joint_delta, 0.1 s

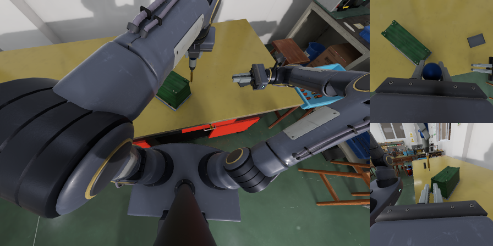R joints 39 34 17 92 45 88 52, 451 -210 1027, 0 99 -15, 100 0 0, 9. L joints 88 -35 111 88 3 62 26, 446 -9 1145, 47 0 -88, 0 -100 0, 35. Torso joints 479. Base. Camera 31 1 1469, 39 2 -92, 5 -100 0

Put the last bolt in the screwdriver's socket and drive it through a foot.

R500500500500500500499501 L478547472542464486489465
